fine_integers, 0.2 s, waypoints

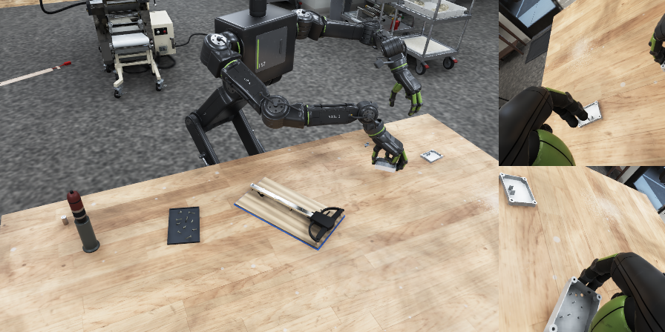R 629 67 56, 0 1 -100, 88 47 1, 63, tips 15 6 125, 24 84 126, 6 84 126, -10 40 60, -21 40 54. L 542 260 171, 0 0 -100, -100 0 0, 65, tips 16 -7 125, 24 -87 126, 6 -86 125, -10 -40 66, -21 -39 59. Base. Camera 1116 -1031 907, -58 53 -62, 67 74 1
62916,6656,5592,-16175,-26926,-108,6278,1515,646,12458,2356,8429,12557,638,8419,12558,-959,4028,5989,-2094,3976,5438,54227,26023,17097,22205,-22212,38,6484,1553,-661,12452,2410,-8668,12560,648,-8622,12522,-998,-4027,6579,-2127,-3908,5944,0,0,0

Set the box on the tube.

62943,6661,5965,-16164,-26923,-82,4843,1548,2419,12360,2346,7583,12543,615,7440,12427,-1013,4268,5567,-2073,4094,5132,54243,26064,17080,22096,-22133,146,6537,1558,-670,12454,2408,-8746,12554,645,-8630,12520,-1001,-4017,6633,-2111,-3903,5943,13,-1,1
